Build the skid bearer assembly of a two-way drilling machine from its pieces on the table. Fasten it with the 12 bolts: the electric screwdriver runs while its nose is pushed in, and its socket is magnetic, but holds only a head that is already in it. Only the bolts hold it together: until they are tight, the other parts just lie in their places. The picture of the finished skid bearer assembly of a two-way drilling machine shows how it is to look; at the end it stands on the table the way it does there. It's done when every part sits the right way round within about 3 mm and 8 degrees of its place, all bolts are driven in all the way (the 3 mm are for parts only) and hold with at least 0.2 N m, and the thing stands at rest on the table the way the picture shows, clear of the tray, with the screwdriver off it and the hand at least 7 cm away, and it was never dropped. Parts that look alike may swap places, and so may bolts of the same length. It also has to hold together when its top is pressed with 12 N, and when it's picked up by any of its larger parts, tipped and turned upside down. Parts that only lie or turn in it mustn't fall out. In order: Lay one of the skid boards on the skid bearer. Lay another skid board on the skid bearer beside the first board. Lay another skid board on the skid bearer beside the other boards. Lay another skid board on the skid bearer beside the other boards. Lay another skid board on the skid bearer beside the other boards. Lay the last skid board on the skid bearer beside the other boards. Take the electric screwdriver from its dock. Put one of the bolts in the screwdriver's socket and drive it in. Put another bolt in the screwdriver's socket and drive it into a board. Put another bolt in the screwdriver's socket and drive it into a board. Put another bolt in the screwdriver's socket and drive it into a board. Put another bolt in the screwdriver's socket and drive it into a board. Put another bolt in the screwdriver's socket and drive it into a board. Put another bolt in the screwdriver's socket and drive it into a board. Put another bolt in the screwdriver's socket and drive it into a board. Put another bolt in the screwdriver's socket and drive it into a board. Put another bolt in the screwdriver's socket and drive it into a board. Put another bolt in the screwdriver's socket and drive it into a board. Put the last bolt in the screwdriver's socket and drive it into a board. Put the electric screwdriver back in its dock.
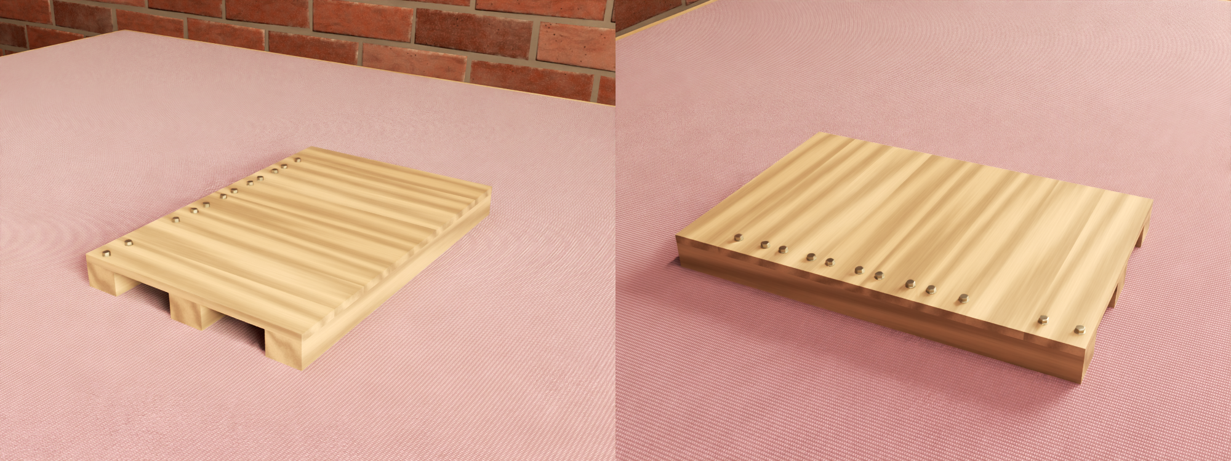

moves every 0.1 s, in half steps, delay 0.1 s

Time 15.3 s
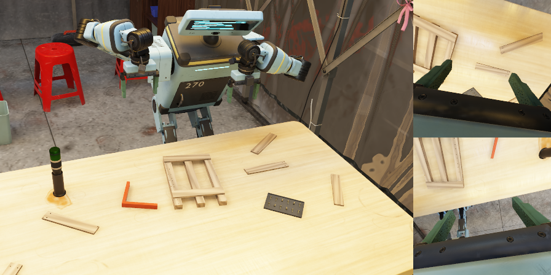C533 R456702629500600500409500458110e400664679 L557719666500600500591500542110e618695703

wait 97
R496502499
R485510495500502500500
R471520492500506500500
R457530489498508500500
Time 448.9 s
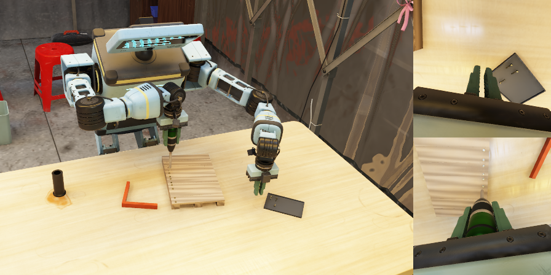C533 R488748619501600500410500457038e422696579 L578779589500600500598500520010e576720666

L569508508500572500500
L551502504500554500500
R500498500 L533500504500536500500
L516500503501518498500
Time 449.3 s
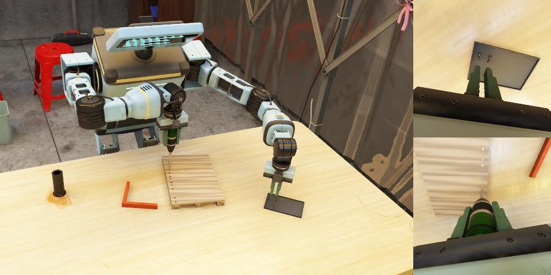C533 R488748619500600500409500458038e422696579 L594779591499600500594501465010e576719666

hold
hold
hold
hold
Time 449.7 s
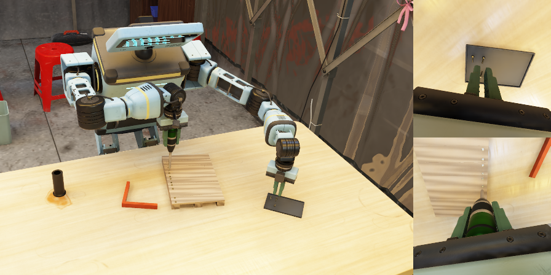C533 R488749619500600500409500458038e422696579 L595779591500600500592500461010e576719666

hold
hold
hold
hold
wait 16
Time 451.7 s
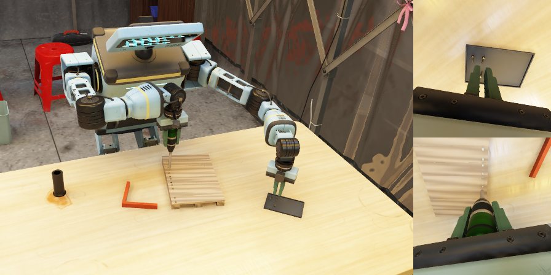C533 R488749619500600500409500458038e422696579 L595779591500600500592500461010e576719666

R497500505
R495502511
R494502508
R497502501
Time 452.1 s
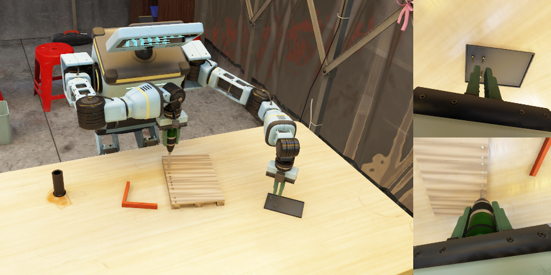C533 R487749621500600500409500458038e422696579 L595779591500600500592500461010e576719666

R501502498
R501504498
R500502500
R500502500
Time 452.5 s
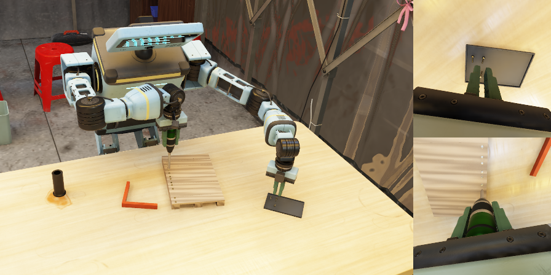C533 R488750620500600500409500458038e422696579 L595779591500600500592500461010e576719666

hold
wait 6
R502500501
R503500499
R503498499
